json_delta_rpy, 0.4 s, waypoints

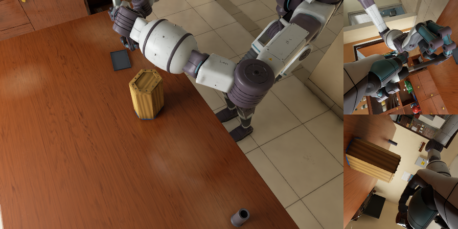R 740 -162 246, 94 30 -14, -29 95 11, 0, tips 24 50 133, 28 65 135, 9 55 83. L 777 -214 378, 54 -76 -37, 82 57 4, 0, tips 85 -117 98, 31 -42 85, 7 -42 71. Base. Camera 962 710 1008, -26 -49 -83, -89 46 1

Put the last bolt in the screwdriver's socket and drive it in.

{"right": {"position": {"x": 0.9, "y": 1.8, "z": 0.0}, "thumb": {"thumb_x": 0.9, "thumb_y": 2.8, "thumb_z": -1.2}, "index": {"index_x": 0.3, "index_y": -2.1, "index_z": -1.1}, "middle": {"middle_x": 0.0, "middle_y": 0.0, "middle_z": 0.1}}, "left": {"position": {"x": -0.3, "y": 0.7, "z": 1.0}, "rotation": {"roll": 0.3, "pitch": 0.2, "yaw": 0.0}, "thumb": {"thumb_x": -1.6, "thumb_y": -1.1, "thumb_z": 0.3}, "index": {"index_x": 0.8, "index_y": -1.3, "index_z": -6.0}, "middle": {"middle_x": 0.0, "middle_y": -3.2, "middle_z": -1.3}}, "base": {"forward": 0.2, "left": 0.0, "turn_left": 0.0}}
